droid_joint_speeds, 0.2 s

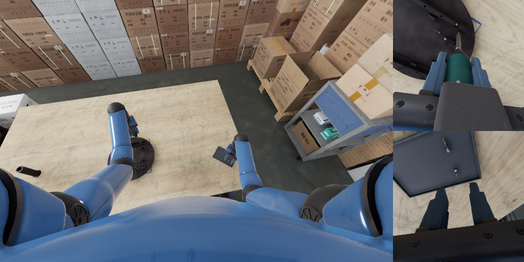R joints 5 6 70 7 -86 -148, 415 -220 57, -16 13 -98, -62 -78 0, 34. L joints 19 25 69 0 -94 11, 556 376 191, 0 -1 -100, 50 -87 0, 36. Torso joints 844. Base. Camera 97 -1 993, 50 -1 -87, -2 -100 0

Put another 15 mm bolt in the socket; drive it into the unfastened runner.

[0.00, 0.01, -0.06, 0.00, 0.04, 0.00, 0.90, 0.00, -0.03, -0.01, 0.00, 0.04, 0.00, 0.72, 0.000, 0.000, 0.000, 0.00]
